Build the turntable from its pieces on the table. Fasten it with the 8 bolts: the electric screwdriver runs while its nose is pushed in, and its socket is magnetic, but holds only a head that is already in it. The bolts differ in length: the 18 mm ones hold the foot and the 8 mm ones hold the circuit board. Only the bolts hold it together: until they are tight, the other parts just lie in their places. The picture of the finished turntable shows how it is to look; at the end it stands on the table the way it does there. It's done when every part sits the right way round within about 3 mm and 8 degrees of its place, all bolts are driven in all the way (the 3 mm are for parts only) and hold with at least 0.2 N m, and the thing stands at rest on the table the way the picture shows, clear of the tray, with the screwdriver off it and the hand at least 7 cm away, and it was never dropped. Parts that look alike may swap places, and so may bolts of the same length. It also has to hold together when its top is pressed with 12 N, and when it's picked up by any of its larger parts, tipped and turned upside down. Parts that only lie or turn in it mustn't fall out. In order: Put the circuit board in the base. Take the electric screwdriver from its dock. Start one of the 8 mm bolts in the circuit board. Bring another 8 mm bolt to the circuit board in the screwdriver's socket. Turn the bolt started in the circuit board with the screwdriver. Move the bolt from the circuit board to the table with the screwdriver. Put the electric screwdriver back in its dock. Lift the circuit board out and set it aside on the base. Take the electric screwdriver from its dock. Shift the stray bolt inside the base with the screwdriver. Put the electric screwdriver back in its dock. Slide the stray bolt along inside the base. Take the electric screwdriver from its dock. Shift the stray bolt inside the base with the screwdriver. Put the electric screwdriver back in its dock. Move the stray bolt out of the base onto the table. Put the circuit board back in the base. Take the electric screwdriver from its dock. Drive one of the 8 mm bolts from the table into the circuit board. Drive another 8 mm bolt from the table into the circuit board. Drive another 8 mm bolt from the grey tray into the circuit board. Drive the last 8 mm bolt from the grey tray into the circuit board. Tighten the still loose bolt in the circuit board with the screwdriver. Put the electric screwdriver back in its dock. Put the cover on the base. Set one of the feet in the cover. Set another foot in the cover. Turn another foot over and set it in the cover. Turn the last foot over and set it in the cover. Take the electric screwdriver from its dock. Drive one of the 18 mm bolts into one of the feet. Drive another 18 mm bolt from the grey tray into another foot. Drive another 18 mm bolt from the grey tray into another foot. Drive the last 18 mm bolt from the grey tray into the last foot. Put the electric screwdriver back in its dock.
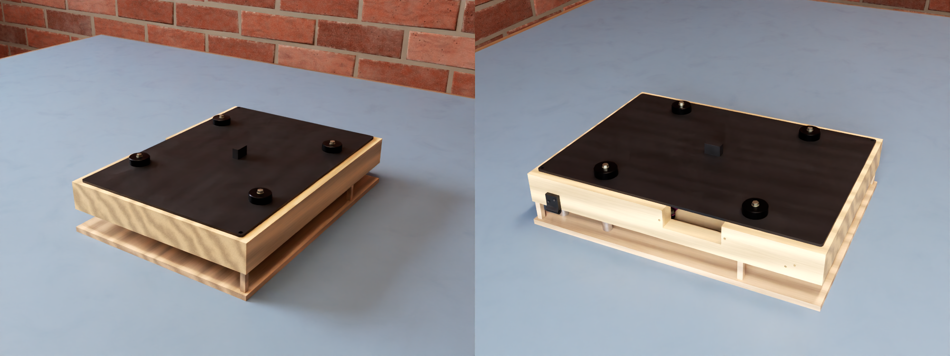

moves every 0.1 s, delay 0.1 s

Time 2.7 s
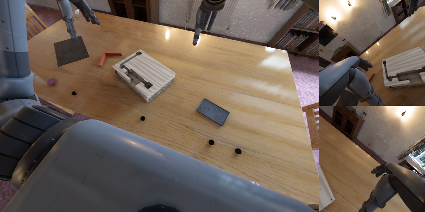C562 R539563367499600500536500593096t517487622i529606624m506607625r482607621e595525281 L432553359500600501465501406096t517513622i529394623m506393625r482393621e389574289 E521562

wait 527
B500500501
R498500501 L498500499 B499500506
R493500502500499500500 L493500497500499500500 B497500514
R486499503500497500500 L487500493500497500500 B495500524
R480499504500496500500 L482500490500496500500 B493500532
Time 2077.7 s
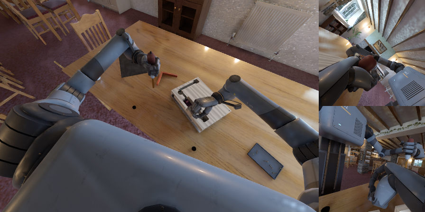C562 R548632301448564444417447517000t517539607i524550609m506544567r487542560e613581247 L497581328508499400400501492000t538442605i524463571m506465570r488469565e413589306 E521562

R522502491479521508500e504514464 L542491473i500492486m501492488r500490490
R521502490480521508500e498522458 L540492472i500492486m501492488r500490490
R521503488479521509500e494523456 L539493472i500492486m501492488r500490490
R520504489479520510500e492520457 L539492472i500492486m501492488r500490490
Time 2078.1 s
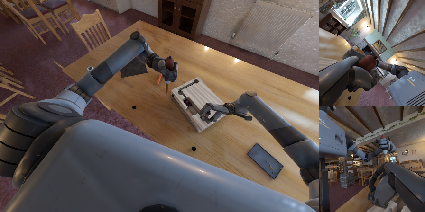C562 R557632297423539449436450558000t517539607i524550609m506544567r487542560e613589229 L515578317508499400400501492000t538442605i524463571m506465570r488469565e419592307 E521562

R519504490479519510500e489519458 L540492471i500492486m501492488r500490490
R520503490479519510500e487516456 L541491471i500492486m501492488r500490490
R520501488479519510500e485513455 L541491472i500492486m501492488r500490490
R520501487479519511500e481511455 L541491473i500492486m501492488r500490490
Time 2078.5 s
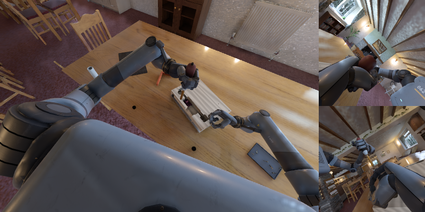C562 R564632294408515464460464584000t517539607i524550609m506544567r487542560e609594215 L530575306508499400400501492000t538442605i524463571m506465570r488469565e425594309 E521562

R521502488479519511500e478510457 L540492475i500492486m501492488r500490490
R520503488480519511500e475509458 L540493476i500492486m501492488r500490490
R519504487480519511500e472508458 L542494475i500492486m501492488r500490490
R519503487480519512500e468506460 L542493474i500492486m501492488r500490490
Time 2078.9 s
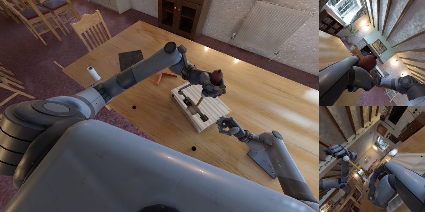C562 R574632289401490495496494600000t517539607i524550609m506544567r487542560e597600192 L551572293507499400400501493000t538442605i524463571m506465570r488469565e441595314 E521562

R519502487480520513500e472499461 L542492474i500492486m501492488r500490490
R519501488481520512500 L541492475i500492486m501492488r500490490
R519502488482520512500e478490467 L542492475i500492486m501492488r500490490
R517505489484518511500 L542492475i500492486m501492488r500490490
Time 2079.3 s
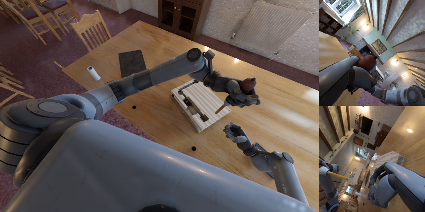C562 R584632286408476530524526594000t517539607i524550609m506544567r487542560e586597176 L569568282507499400400501493000t538442605i524463571m506464570r488469565e457594316 E521562

R514507491487515510500 L540493475i500492486m501492488r500490490
R511507493490512508500 L538494476i500492486m501492488r500490490
R508506495493509506500 L537495478i500492486m501492488r500490490e533490497
R504505497496505504500 L529496483i500492486m501492488r500490490
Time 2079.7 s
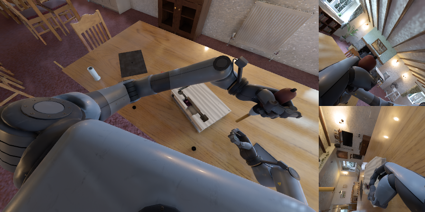C562 R590636283421472554538547580000t517539607i524550609m506544567r487542560e582593168 L587566271507499400400501493000t538442605i524463571m506464570r488468565e473591314 E521562

R502505499 L519497488i500493486m501492488r500490490
R500503500 L510498494i500493486m501492488r500490490
R499501500500500500500 Li500492486m501492488r500490490
R499500500 Li500492486m501492488r500490490
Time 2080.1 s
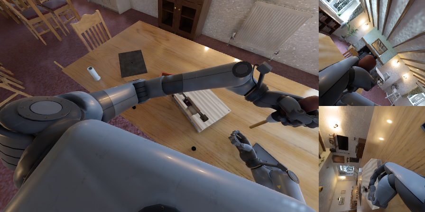C562 R591637282423471557539550578000t517539607i524550609m506544567r487542560e582594168 L594565267508499400400501492000t538442605i524463571m506464570r488468565e478589313 E521562

Li500492486m501492488r500490490
Li500492486m501492488r500490490
Li500492486m501492488r500490490
Li500492486m501492488r500490490
Li500492486m501492488r500490491
Li500492486m501492488r500490491
Li500493486m501492488r500490490
Li500493486m501492488r500490490
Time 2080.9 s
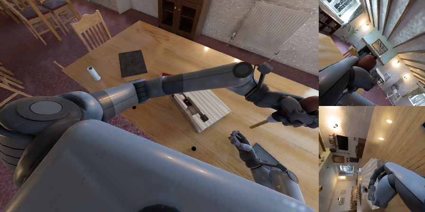C562 R591637282423471557539550578000t517539607i524550609m506544567r487542560e582594168 L594565267509499400400500491000t538442605i524463571m506464570r488468565e478589313 E521562

Li500492486m501492488r500490490
Li500492486m501492488r500490490
Li500492486m501492488r500490490
Li500493486m501492488r500490490
Li500493486m501492488r500490490
Li500492486m501492488r500490490
Li500492486m501492488r500490490
Li500492486m501492488r500490490
Li500492486m501492488r500490490
Li500492486m501492488r500490490
Li500492486m501492488r500490490
Li500492486m501492488r500490490
Li500492486m501492488r500490490
Li500492486m501492488r500490490
Li500492486m501492488r500490490
Li500492486m501492488r500490490
Li500492486m501492488r500490490
Li500492486m501492488r500490490
R500496500500498500500 L500503499i500492486m501492488r500490490
R500492500499495499500 L500507499i500492486m501492488r500490490
R501487500499490499500 L500514500i500492486m501492488r500490490
R502483499499487499500 L501520500i500492486m501492488r500490490
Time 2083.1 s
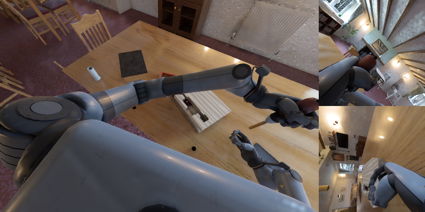C562 R591634282419472551532550580000t517539607i524550609m506544567r487542560e586592169 L594568267509499400400501491000t538442605i524463571m506464570r488468565e478591312 E521562

R503485500499488499500 L500524500i500492486m501492488r500490490
R501489500499492500500 L499524499i500492486m501492488r500490490
R500494499499496500500 L499518500i500492486m501492488r500490490e498505496
L499510500i500492486m501492488r500490490
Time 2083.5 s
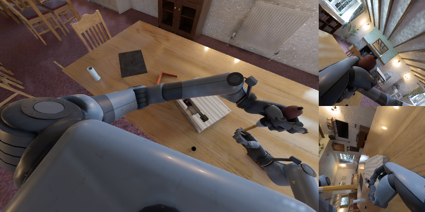C562 R592629281412473540522551583000t517539607i524550609m506544567r487542560e592588171 L594579267509499400400501491000t538442605i524463571m506464570r488468565e477595309 E521562

L499504500i500492486m501492488r500490490
Ri500498499 Li500492486m501492488r500490490
Li500492486m501492488r500490490
Li500492486m501492488r500490490
Li500492486m501492488r500490490
Li500492486m501492488r500490490
Li500492486m501492488r500490490
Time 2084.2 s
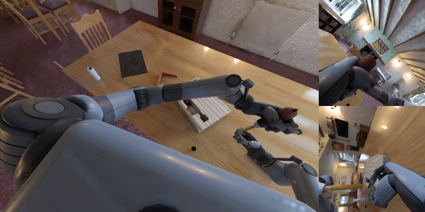C562 R592629281412473540522551583000t517539607i524550609m506544567r487542560e592588171 L594580267509499400400500491000t538442605i524463571m506464570r488468565e477595308 E521562

Li500492486m501492488r500490490
Li500492486m501492488r500490490
Li500492486m501492488r500490490
Li500492486m501492488r500490490
Li500492486m501492488r500490490
Li500492486m501492488r500490490
Li500492486m501492488r500490490
Li500492486m501492488r500490490
Li500492486m501492488r500490490
Li500492486m501492488r500490490
Li500492486m501492488r500490490
Li500492486m501492488r500490490
Li500492486m501492488r500490490
Li500492486m501492488r500490490
Li500492486m501492488r500490490
Li500492486m501492488r500490490
Li500492486m501492488r500490490
Li500492486m501492488r500490490
Li500492486m501492488r500490490
Li500492486m501492488r500490490
Li500492486m501492488r500490490
Li500492486m501492488r500490490
Li500492486m501492488r500490490
Li500492486m501492488r500490490
Li500492486m501492488r500490490
Li500492486m501492488r500490490
Li500492486m501492488r500490490
Li500492486m501492488r500490490
Li500492486m501492488r500490490
Li500492486m501492488r500490490
Li500492486m501492488r500490490
Li500492486m501492488r500490490
Li500492486m501492488r500490490
Li500492486m501492488r500490490
Li500492486m501492488r500490490
Li500492486m501492488r500490490
Li500492486m501492488r500490490
R500499501t501504498 Li500492486m501492488r500490490
R500495502500499500500 Li500492486m501492488r500490490
R500492503i500497498 Li500492486m501492488r500490490
R500493502 Li500492486m501492488r500490490
R500493500e496503499 Li500492486m501492488r500490490
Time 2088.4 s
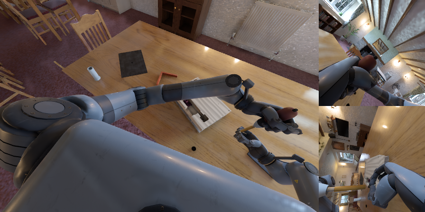C562 R592627282412473539521551583000t517539607i524550609m506544567r487542560e593588171 L594580267509499400400500491000t538442605i524463571m506464570r488468565e477595308 E521562

R500494501 Li500492486m501492488r500490490
R500496501e495505500 Li500492486m501492488r500490490
R499498501 Li500492486m501492488r500490490
R498498501 L500500500i500492486m501492488r500490490
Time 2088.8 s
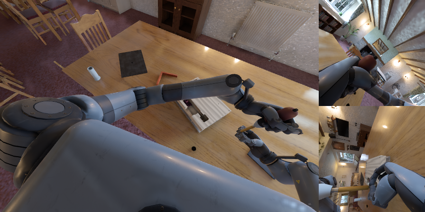C562 R592625283412473539522551583000t517539607i524550609m506544567r487542560e591589170 L594579267508499400400501492000t538442605i524463571m506464570r488468565e477595309 E521562

R497499501 L500500500500500500500i500492486m501492489r500490490
R497500500 Li500492486m501492489r500490490
R497500500 Li500492486m501492489r500490491
R498499500500500499500 Li500492486m501492488r500490491
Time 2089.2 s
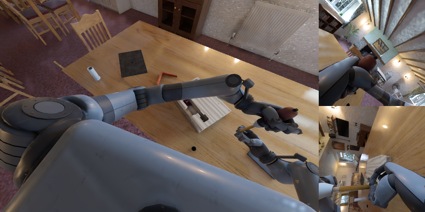C562 R591625283412473539522551583000t517539607i524550609m506544567r487542560e590589170 L594580267509499400400500491000t538442605i524463571m506464570r488469565e477595309 E521562

R500498500498500494500m500500501 Li500493486m501492488r500490491
R502498500496500490500 Li500493486m501492488r500490491
R502497500495500490500i500497499 Li500492486m501492488r500490491
R502497500495500490500 Li500492486m501492488r500490491
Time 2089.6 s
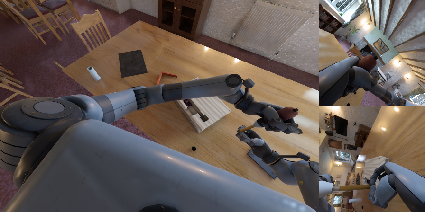C562 R592625283410484540527552581000t517539607i524550609m506544568r487542560e592586169 L595580267509499400400500491000t538442605i524463571m506464570r488468565e477594309 E521562

R502498500496500491500 L499500499i500492486m501492488r500490491
R501498500497500493500 Li500492486m501492488r500490491
R501498500 Li500492486m501492488r500490490
R501498499 Li500492486m501492488r500490490
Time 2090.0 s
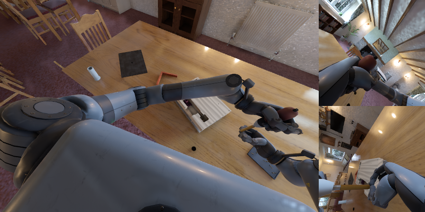C562 R593625283409497541533553578000t517539607i524550609m506544568r487542560e595579167 L594580267509500400400501491000t538442605i524463571m506464570r488468565e477595309 E521562

Li500492486m501492488r500490490
Li500492486m501492488r500490490
Li500492486m501492488r500490490
Li500492486m501492488r500490490
Li500492486m501492488r500490490
Rm500500499 Li500492486m501492488r500490490
R499500500r500500499 Li500492486m501492488r500490490
Rt501503498i500498499 Li500492486m501492488r500490490
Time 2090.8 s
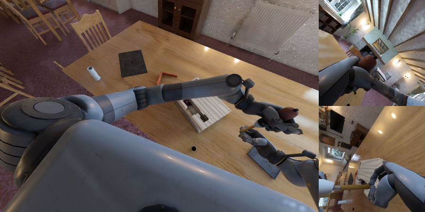C562 R593625283409497541533553578000t517539607i524550609m506544568r487542560e595580167 L594580267508500400400501492000t538442605i524463571m506464570r488468565e477595309 E521562

R499500499t501502499r500500501 Li500492486m501492488r500490490
Ri500499499m500500501 Li500492486m501492488r500490490
R499500499t501501499m500500502r500499502 Li500492486m501492488r500490490
Rm500500503r500499502 Li500492486m501492488r500490490
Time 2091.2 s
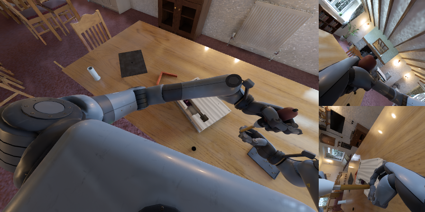C562 R593625282409497541533553578000t517539607i524550609m506544568r487542561e595580167 L594580267508499400400501492000t538442605i524463571m506464570r488468565e477595309 E521562

R500500499 Li500492486m501492488r500490490
R500501500t501501500m500500502r500500502 Li500492486m501492488r500490490
R500502500 Li500492486m501492488r500490490
R500504500m500500502 Li500492486m501492488r500490490
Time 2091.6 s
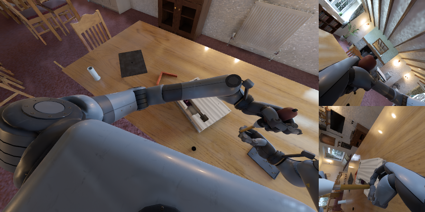C562 R593625282409497541533553578000t518539607i524550609m506544571r487541563e595580167 L594580267508499400400501492000t538442605i524463571m506464570r488468565e477595308 E521562

R500507500t500501500r500500501 Li500492486m501492488r500490490
R501509500i500499500 Li500492486m501492488r500490490
R502509499r500500501 Li500492486m501492488r500490490
R503508498 Li500492486m501492488r500490490
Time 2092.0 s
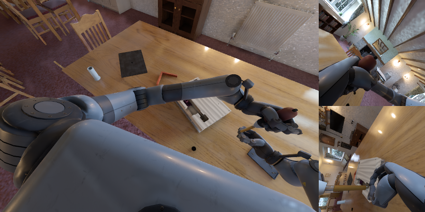C562 R593629282409497541533553578000t518539607i524549609m506544572r487541564e594582168 L594580267508498400400501492000t538442605i524463571m506464570r488468565e477595308 E521562

R506506497e502500503 Li500492486m501492488r500490490
R506503498 Li500492486m501492488r500490490
Ri500501500 Li500492486m501492488r500490490
Li500492486m501492488r500490490
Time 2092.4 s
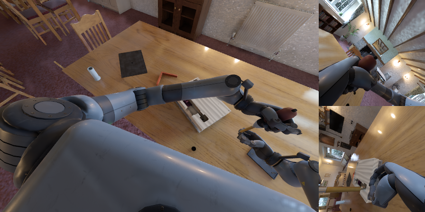C562 R595631282409497541533553578000t517539607i524550609m506544572r487541564e595583169 L594580267508498400400500492000t538442605i524463571m506464570r488468565e477595308 E521562

Li500492486m501492488r500490490
Li500492486m501492488r500490490
Li500492486m501492488r500490490
Li500492486m501492488r500490490
Li500492486m501492488r500490490
Li500492486m501492488r500490490
Li500492486m501492488r500490490
Li500492486m501492488r500490490
Li500492486m501492488r500490490
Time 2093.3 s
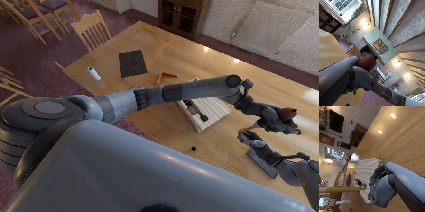C562 R595631281409497541533553578000t517539607i524550609m506544572r487541564e595583169 L594580267508498400400501492000t538442605i524463571m506464570r488468565e477595308 E521562

Li500492486m501492488r500490490
Li500492486m501492488r500490490
Li500492486m501492488r500490490
Li500492486m501492488r500490490
Li500492486m501492488r500490490
Li500492486m501492488r500490490
Li500492486m501492488r500490490
Li500492486m501492488r500490490
Li500492486m501492488r500490490
Li500492486m501492488r500490490
Li500492486m501492488r500490490
Li500492486m501492488r500490490
Li500492486m501492488r500490490
Li500492486m501492488r500490490
Li500492486m501492488r500490490
Li500492486m501492488r500490490
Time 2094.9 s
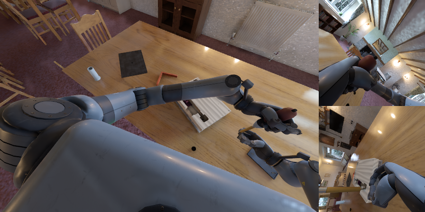C562 R595631281409497541533553578000t517539607i524550609m506544572r487541564e595583169 L594580267508498400400501492000t538442605i524463571m506464570r488468565e477595308 E521562

Li500492486m501492488r500490490
Li500492486m501492488r500490490
Li500492486m501492488r500490490
Li500492486m501492488r500490490
Li500492486m501492488r500490490
Li500492486m501492488r500490490
Li500492486m501492488r500490490
Li500492486m501492488r500490490
Li500492486m501492488r500490490
Li500492486m501492488r500490490
Li500492486m501492488r500490490
Li500492486m501492488r500490490
Li500492486m501492488r500490490
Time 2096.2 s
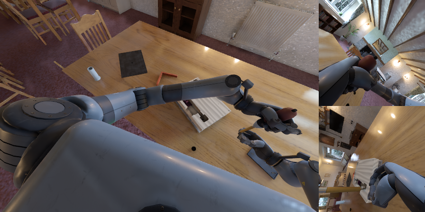C562 R595631281409497541533553578000t517539607i524550609m506544572r487541564e595583169 L594580267508498400400501492000t538442605i524463571m506464570r488468565e477595308 E521562

Li500492486m501492488r500490490
Li500492486m501492488r500490490
Li500492486m501492488r500490490
Li500492486m501492488r500490490
Li500492486m501492488r500490490
Li500492486m501492488r500490490
Li500493486m501492488r500490490
Li500493486m501492488r500490490
Li500492486m501492488r500490490
L497500502i500492486m501492488r500490490
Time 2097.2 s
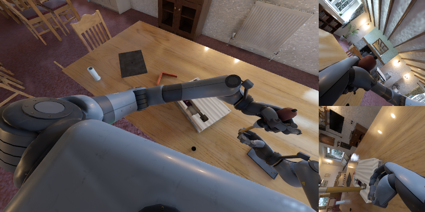C562 R595631281409497541533553578000t517539607i524550609m506544572r487541564e595583169 L594580267508498400400501492000t538442605i524463571m506464570r488468565e477595308 E521562

L493500506i500492486m501492488r500490490
L486501514i500492486m501492488r500490490
L478503522i500492486m501492488r500490490
L471505528i500492486m501492488r500490490e474503508
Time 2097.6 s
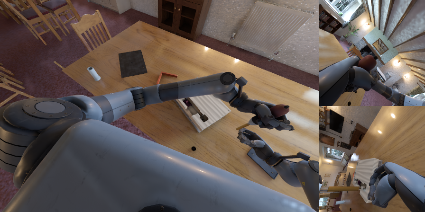C562 R595631282409497541533553578000t517539607i524550609m506544572r487541564e595583169 L588581273509499400400500491000t538442605i524463571m506464570r488468565e471596310 E521562

L466504530i500492486m501492488r500490490
L465505533i500492486m501492488r500490490
L466505534i500493486m501492488r500490490
L467505535i500493486m501492488r500490490
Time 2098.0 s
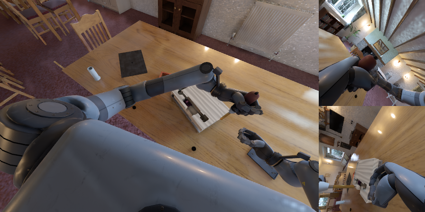C562 R595631281409497541533553578000t517539607i524550609m506544572r487541564e595582169 L574583287509499400400500491000t538442605i524463571m506464570r488468565e458598312 E521562

L468505534i500492486m501492488r500490490e478498505
L467505535i500492486m501492488r500490490
L466505535i500492486m501492488r500490490
L466504535i500493486m501492488r500490490
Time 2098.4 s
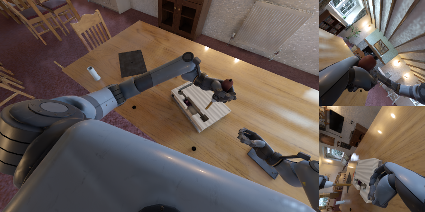C562 R595631281409497541533553578000t517539607i524550609m506544572r487541564e595582169 L559586302509499400400500491000t538442605i524463570m506464570r488468565e448597313 E521562

L466504534i500493486m501492488r500490490
L467505533i500492486m501492488r500490490e485493504
L469506532i500492486m501492488r500490490
L474509527i500492486m501492488r500490490
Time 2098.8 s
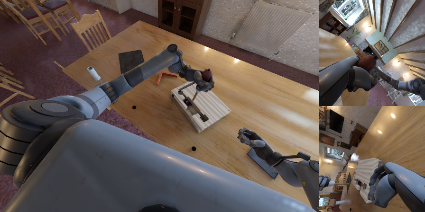C562 R595631281409497541533553578000t517539607i524550609m506544572r487541564e595582169 L546588315509499400400500491000t538442605i524463570m506464570r488468565e442596313 E521562

L482514518i500493486m501492488r500490490
L490516509i500493486m501492488r500490490
L497518503i500493486m501492488r500490490
L500515500i500492486m501492488r500490490
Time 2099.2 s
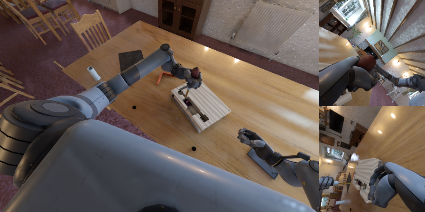C562 R595631281409497541533553578000t517539607i524550609m506544572r487541564e595582169 L540596322509498400400501491000t538442605i524463570m506464570r488468565e441596313 E521562

L500510499i500492486m501492488r500490490
L500506500i500492486m501492488r500490490
L500502500i500493486m501492488r500490490
Li500493486m501492488r500490490
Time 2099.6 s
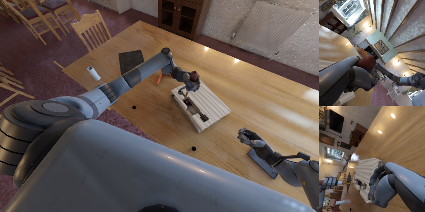C562 R595631281409497541533553578000t517539607i524550609m506544572r487541564e595582169 L540599322508498400400501492000t538442605i524463570m506464570r488468565e442596312 E521562

Li500492486m501492488r500490490
Li500492486m501492488r500490490
Li500492486m501492488r500490490
Li500493486m501492488r500490490
Li500493486m501492488r500490490
Li500492486m501492488r500490490
Li500492486m501492488r500490490
Li500492486m501492488r500490490
Li500492486m501492488r500490490
Li500492486m501492488r500490490
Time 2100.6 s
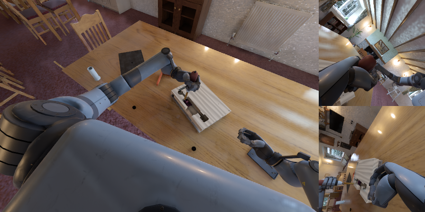C562 R595631281409497541533553578000t517539607i524550609m506544572r487541564e595582169 L540599322508498400400501492000t538442605i524463570m506464570r488468565e441596313 E521562

Li500492486m501492488r500490490
Li500492486m501492488r500490490
Li500492486m501492488r500490490
Li500492486m501492488r500490490
Li500492486m501492488r500490490
Li500492486m501492488r500490491
Li500492486m501492488r500490491
Li500492486m501492488r500490490
Li500493486m501492488r500490490
Li500493486m501492488r500490490
Li500492486m501492488r500490490
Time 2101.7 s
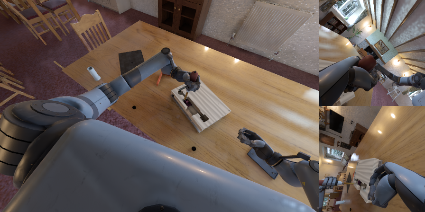C562 R595631281409497541533553578000t517539607i524550609m506544572r487541564e595582169 L540599322508498400400501492000t538442605i524463570m506464570r488468565e441596313 E521562

Li500492486m501492488r500490490
Li500492486m501492488r500490490
Li500492486m501492488r500490490
Li500492486m501492488r500490490
Li500492486m501492488r500490490
Li500492486m501492488r500490490
Li500492486m501492488r500490490
Li500492486m501492488r500490490
Li500492486m501492488r500490490
Li500492486m501492488r500490491
Li500492486m501492488r500490491
